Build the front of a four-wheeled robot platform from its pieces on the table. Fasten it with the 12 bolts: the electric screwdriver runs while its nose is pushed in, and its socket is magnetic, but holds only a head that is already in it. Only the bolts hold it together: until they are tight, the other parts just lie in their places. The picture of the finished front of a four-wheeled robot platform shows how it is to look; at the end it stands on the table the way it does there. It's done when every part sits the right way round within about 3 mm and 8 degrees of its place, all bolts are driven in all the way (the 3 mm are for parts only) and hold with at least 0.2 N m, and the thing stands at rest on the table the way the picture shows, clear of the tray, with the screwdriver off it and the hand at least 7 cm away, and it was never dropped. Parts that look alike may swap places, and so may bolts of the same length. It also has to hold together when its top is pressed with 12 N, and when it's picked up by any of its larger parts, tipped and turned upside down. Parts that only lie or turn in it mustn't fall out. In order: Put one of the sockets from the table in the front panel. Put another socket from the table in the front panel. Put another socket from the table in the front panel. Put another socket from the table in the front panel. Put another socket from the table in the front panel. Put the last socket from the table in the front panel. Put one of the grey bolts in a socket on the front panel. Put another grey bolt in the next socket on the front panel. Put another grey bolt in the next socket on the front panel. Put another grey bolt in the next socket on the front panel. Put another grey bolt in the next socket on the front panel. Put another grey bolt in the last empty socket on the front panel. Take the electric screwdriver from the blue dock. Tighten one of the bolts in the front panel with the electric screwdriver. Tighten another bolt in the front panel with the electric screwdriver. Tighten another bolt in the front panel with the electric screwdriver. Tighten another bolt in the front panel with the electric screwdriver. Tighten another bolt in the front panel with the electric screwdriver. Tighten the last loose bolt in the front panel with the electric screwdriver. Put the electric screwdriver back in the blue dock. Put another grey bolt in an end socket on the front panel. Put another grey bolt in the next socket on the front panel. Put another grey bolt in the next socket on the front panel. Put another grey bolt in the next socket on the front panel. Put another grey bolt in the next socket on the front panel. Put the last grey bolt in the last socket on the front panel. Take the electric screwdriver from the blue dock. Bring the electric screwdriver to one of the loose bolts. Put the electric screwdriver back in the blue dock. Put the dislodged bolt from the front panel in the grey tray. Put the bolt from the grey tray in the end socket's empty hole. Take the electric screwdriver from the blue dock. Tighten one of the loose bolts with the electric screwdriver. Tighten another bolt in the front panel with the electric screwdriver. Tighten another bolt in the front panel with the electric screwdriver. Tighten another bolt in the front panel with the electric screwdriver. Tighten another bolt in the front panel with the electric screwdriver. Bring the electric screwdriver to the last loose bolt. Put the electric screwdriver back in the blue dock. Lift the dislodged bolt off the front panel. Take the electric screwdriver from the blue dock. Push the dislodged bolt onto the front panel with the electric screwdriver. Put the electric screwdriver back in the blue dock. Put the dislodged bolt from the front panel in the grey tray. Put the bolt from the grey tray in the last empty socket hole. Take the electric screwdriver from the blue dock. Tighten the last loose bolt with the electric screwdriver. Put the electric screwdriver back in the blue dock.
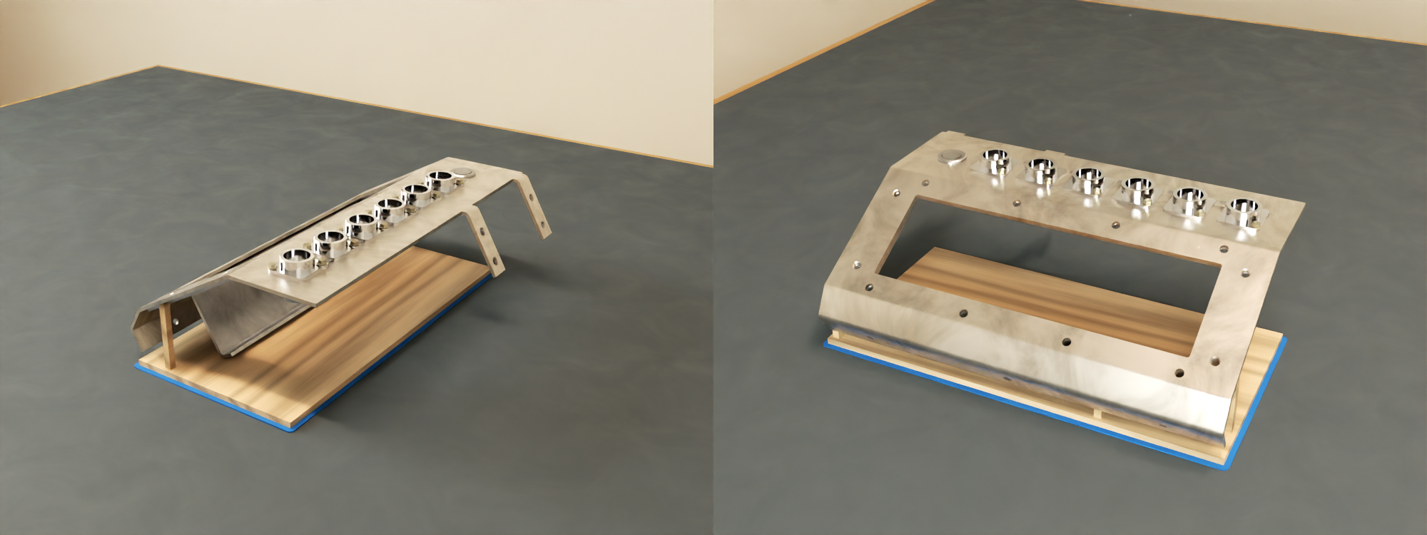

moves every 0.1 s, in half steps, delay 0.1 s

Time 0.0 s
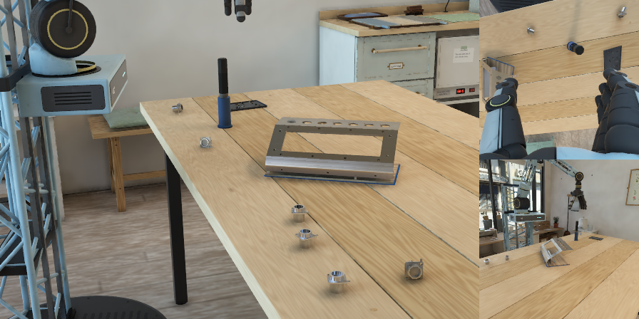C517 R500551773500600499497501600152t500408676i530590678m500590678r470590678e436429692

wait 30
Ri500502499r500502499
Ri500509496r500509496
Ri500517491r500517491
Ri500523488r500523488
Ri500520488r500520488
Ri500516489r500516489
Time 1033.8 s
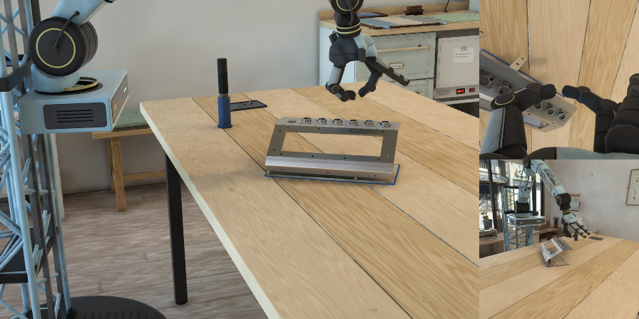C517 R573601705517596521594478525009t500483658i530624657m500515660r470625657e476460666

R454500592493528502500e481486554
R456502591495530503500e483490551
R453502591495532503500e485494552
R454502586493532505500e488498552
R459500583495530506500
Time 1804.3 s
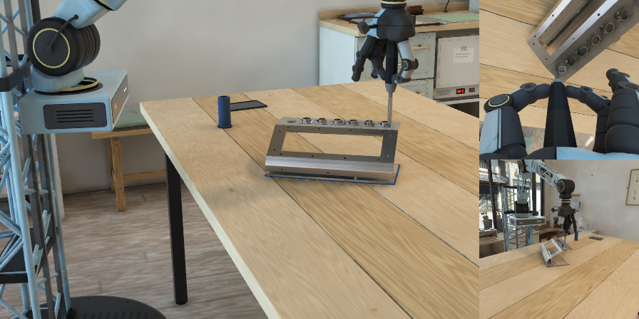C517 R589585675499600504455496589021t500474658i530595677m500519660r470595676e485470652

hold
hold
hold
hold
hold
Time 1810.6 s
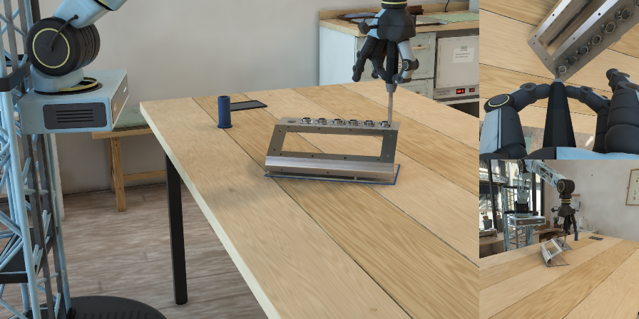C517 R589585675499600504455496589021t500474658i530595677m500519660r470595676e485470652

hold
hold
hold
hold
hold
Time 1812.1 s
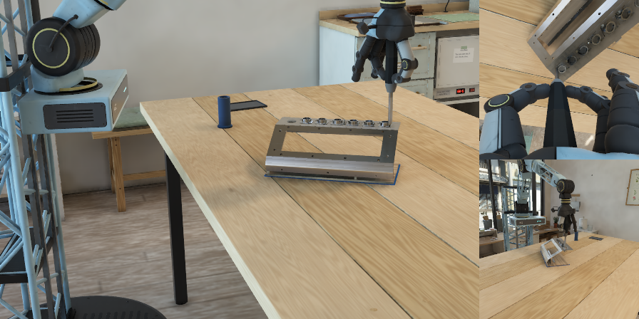C517 R589585675500600504455497589021t500474658i530595677m500519660r470595676e485469653

hold
R498498499
R498500499
R498502499501500498500
R495502493507500495500
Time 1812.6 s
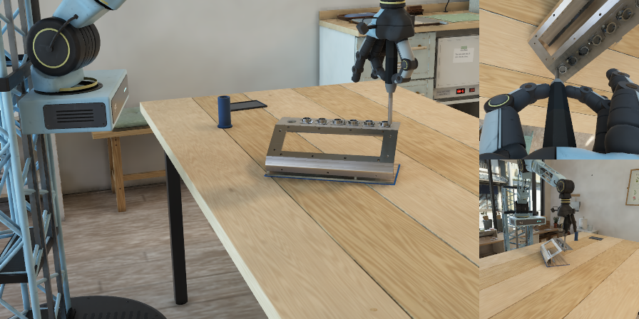C517 R589585675500600503455497589021t500474658i530595677m500519660r470595676e484469653

R492502488514498493500m500480490
R495502481517498498500
R505502481517500504500
R513502490509500511500
R517500498500500516500m500480489
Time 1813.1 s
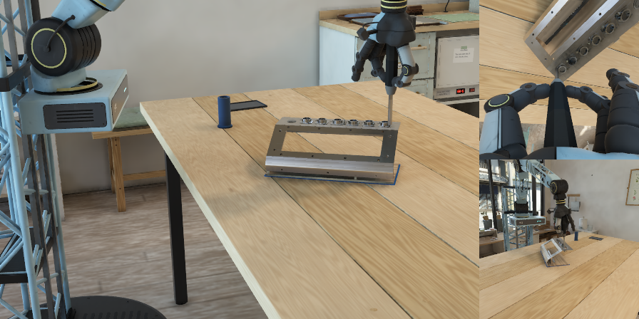C517 R589586671501599515455487588021t500474658i530595677m500519660r470595676e483469645

R518500510494500516500t500513493
R514500512490500515500
R510500513485498511500
R507500516482498506500
R502500520482500500500
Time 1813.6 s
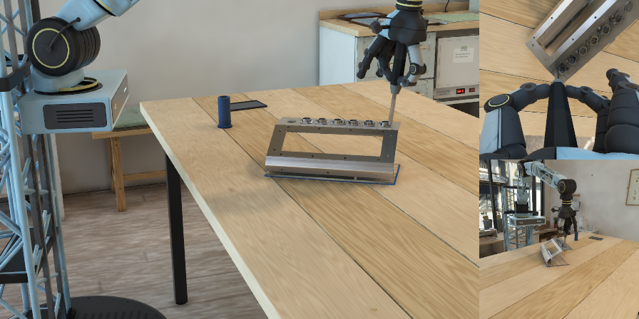C517 R592586674488599508455488589021t500474658i530595677m500519660r470595676e492478650

R496500517481500497500
R492500516482498493500
R488500514485498490500
R485500511489498485500m500481490
R484500507493500484500
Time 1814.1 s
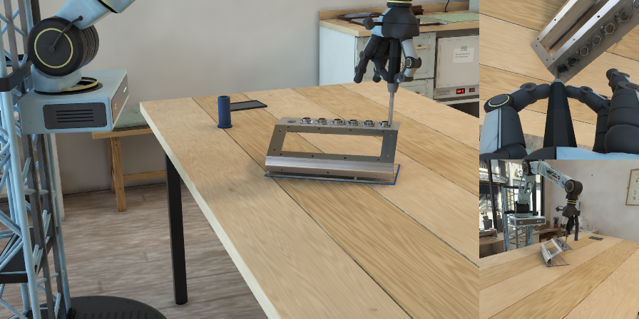C517 R591586678493600493455504589021t500474658i530595677m500519660r470595676e491475659

R483500502498500483500
R483500496503498481500
R484500492507498482500
R483500489512498486500
R489500485515498492500
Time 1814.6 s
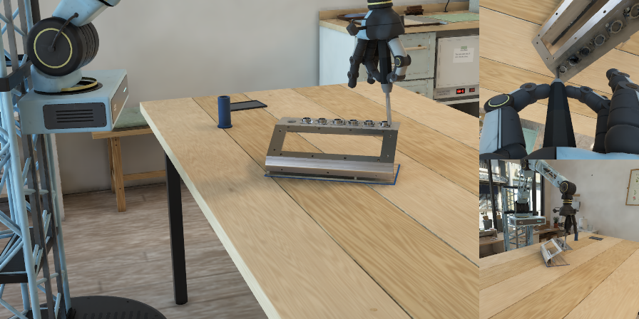C517 R587586677509599494455510589021t500474658i530595677m500519660r470595676e481464659

R493500481516498493500
R500500482518500497500
R503500481519500503500
R508500484516498508500
R512498486514498512500
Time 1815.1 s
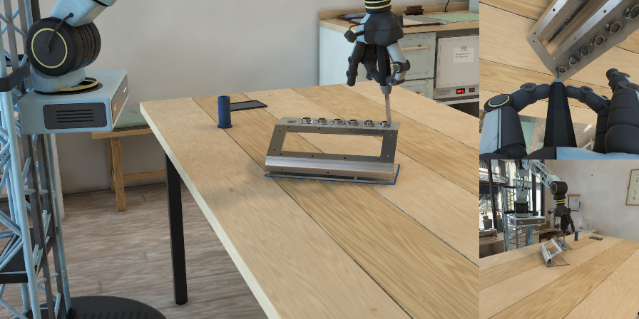C517 R586586673511599509454497589021t500474658i530595677m500519660r470595676e477463649

R515500489511498515500
R516498493506498515500
R516498503497500513500
R511498515487500510500
R502500520482500503500m500480490
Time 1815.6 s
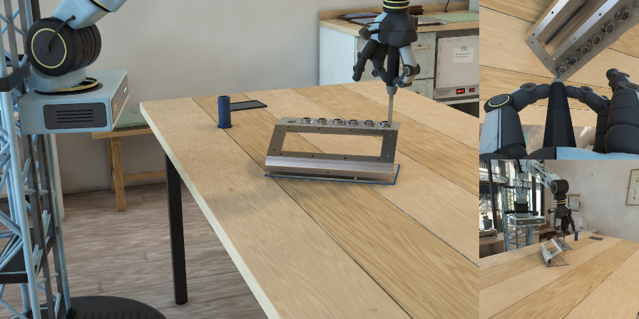C517 R589586672499599513455488588021t500474658i530595677m500519660r470595676e484471644

R496500517483500496500
R495500509t500512494
hold
Rm500480489
hold
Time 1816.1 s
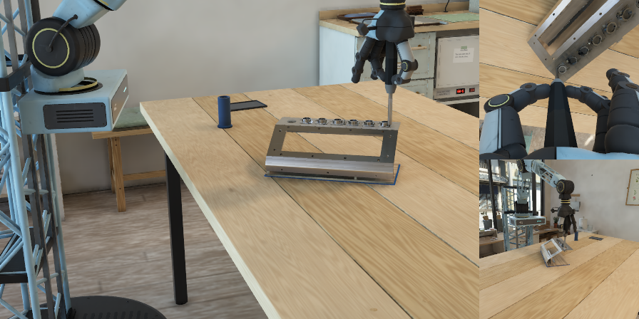C517 R589586675500600504454497589021t500474658i530595677m500519660r470595676e485470652

hold
hold
hold
hold
hold
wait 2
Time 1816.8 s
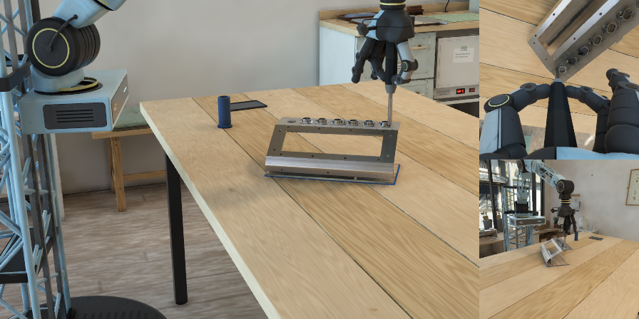C517 R589586675500600504454497589021t500474658i530595677m500519660r470595676e485470652

hold
hold
hold
hold
hold
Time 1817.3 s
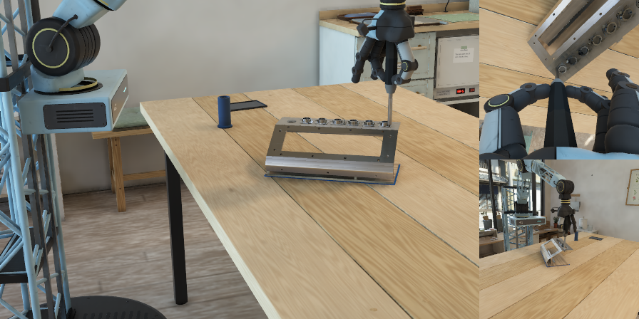C517 R589586675500600504454497589021t500474658i530595677m500519660r470595676e485470652

hold
hold
hold
hold
hold
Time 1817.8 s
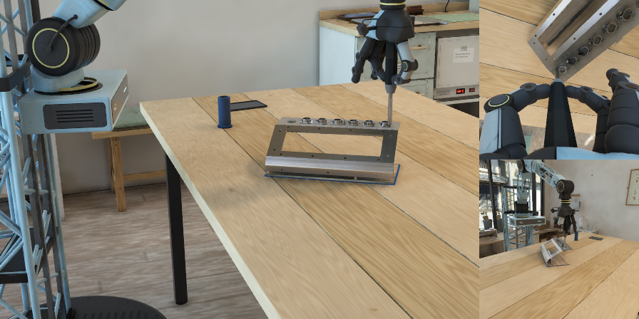C517 R589586675500600504454497589021t500474658i530595677m500519660r470595676e485470652

hold
hold
hold
hold
hold
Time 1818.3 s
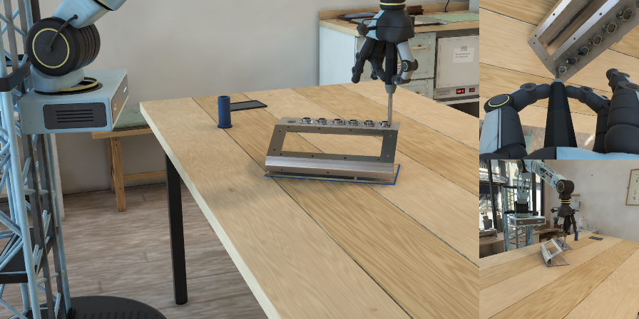C517 R589586675500600504454497589021t500474658i530595677m500519660r470595676e485470652

hold
hold
hold
hold
hold
hold
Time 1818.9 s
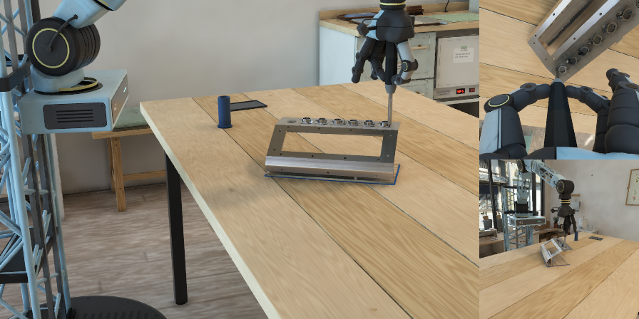C517 R589586675500600504454497589021t500474658i530595677m500519660r470595676e485470652

hold
hold
hold
hold
hold
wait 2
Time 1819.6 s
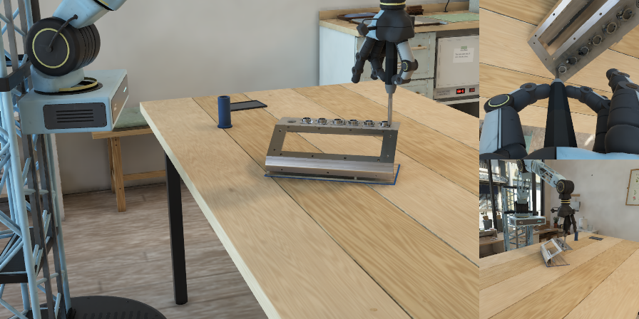C517 R589586675500600504454497589021t500474658i530595677m500519660r470595676e485470652

hold
hold
hold
hold
hold
hold
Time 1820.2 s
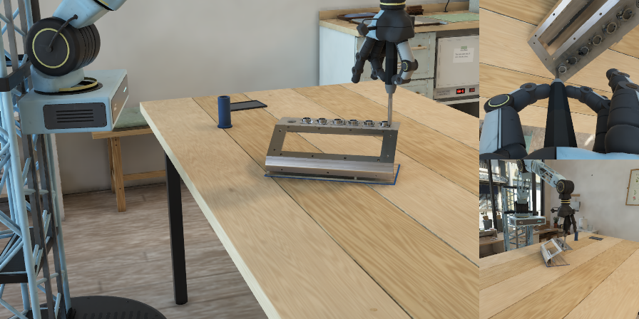C517 R589586675500600504454497589021t500474658i530595677m500519660r470595676e485470652

hold
hold
hold
hold
hold
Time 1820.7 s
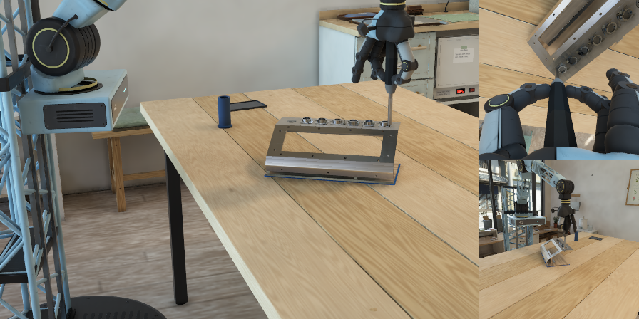C517 R589586675500600504454497589021t500474658i530595677m500519660r470595676e485470652

hold
hold
hold
hold
hold
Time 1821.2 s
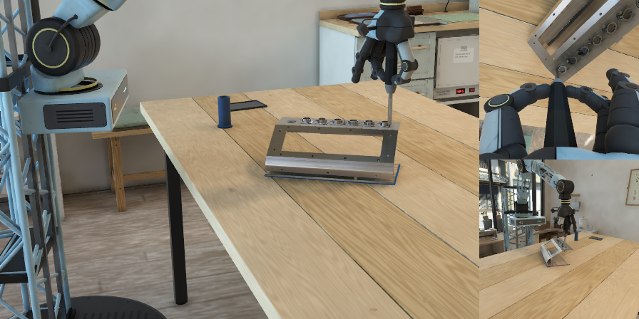C517 R589586675500600504454497589021t500474658i530595677m500519660r470595676e485470652

hold
hold
hold
hold
hold
hold
